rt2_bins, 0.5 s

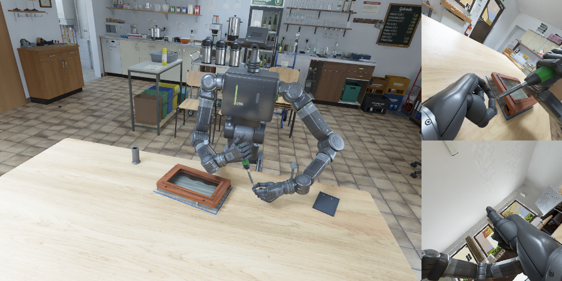R 345 59 266, -62 71 33, 75 41 52, 0, tips 65 95 79, 22 39 68, 5 35 64, -12 32 64, -27 35 68. L 417 101 73, -32 -90 -28, -94 33 1, 0, tips 18 -41 106, 19 -53 107, 7 -45 63, -11 -42 56, -22 -42 51. Base. Camera 1392 79 779, -87 -17 -45, -23 97 7

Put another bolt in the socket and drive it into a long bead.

0 128 128 128 128 128 128 255 128 128 128 128 128 128 128 128 128 128 128 128 128 128 128 126 124 132 129 130 124 254 128 128 128 128 129 127 128 128 128 128 128 128 128 128 128 128 128 128
